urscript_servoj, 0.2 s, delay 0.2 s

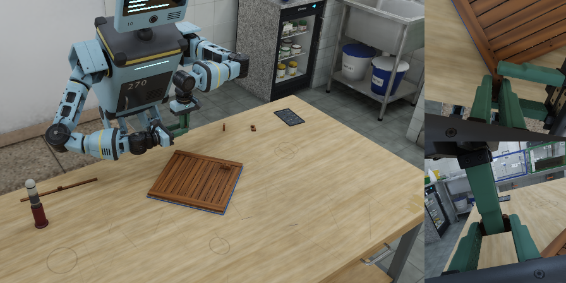R joints 73 44 -65 109 -35 32 -88, 444 -11 169, 0 100 0, 100 0 0, 36. L joints 120 14 -86 101 -88 94 87, 444 -1 178, 0 0 -100, -1 -100 0, 10. Torso joints 383. Base. Camera 1732 -776 1143, -67 48 -57, 57 82 3
servoj([1.2678, 0.7717, -1.1312, 1.9093, -0.6045, 0.5647, -1.5293]) # right
rq_move(173) # right
servoj([2.0887, 0.2422, -1.4952, 1.7596, -1.5384, 1.6486, 1.5117]) # left
rq_move(232) # left
set_torso([0.383])
set_base([0.000, 0.000, 0.0000])

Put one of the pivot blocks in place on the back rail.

servoj([1.2666, 0.7735, -1.1292, 1.9087, -0.6033, 0.5675, -1.5302]) # right
rq_move(135) # right
rq_move(255) # left
